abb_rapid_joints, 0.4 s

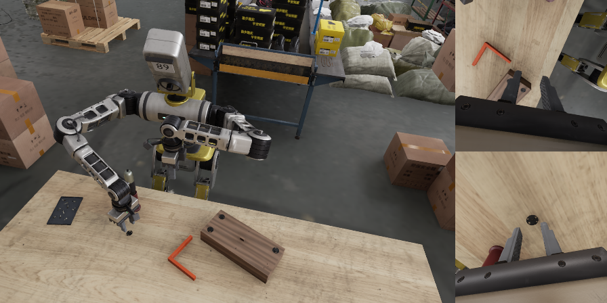R joints 97 21 -120 93 -83 63 -3, 444 -80 60, -1 0 -100, 95 -32 -1, 34. L joints 109 33 -84 118 -68 97 0, 330 85 291, 0 0 -100, -100 -6 0, 34. Torso joints 379. Base. Camera 1074 384 1077, -75 -11 -65, -20 98 7
T_ROB_R: MoveAbsJ [97.4,20.9,-119.9,92.7,-83.2,62.9,-3.4], vmax, fine, tool0;
T_ROB_R: g_MoveTo 33.9;
T_ROB_L: MoveAbsJ [109.0,33.1,-84.1,117.6,-68.0,96.5,0.2], vmax, fine, tool0;
T_ROB_L: g_MoveTo 34.0;
Set_torso [378.6];
Set_base [0.0,0.0,0.0];

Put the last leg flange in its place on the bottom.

T_ROB_R: MoveAbsJ [96.2,20.6,-120.4,92.1,-84.3,61.9,-3.0], vmax, fine, tool0;
T_ROB_L: MoveAbsJ [109.0,33.1,-84.1,117.7,-68.1,96.5,0.2], vmax, fine, tool0;
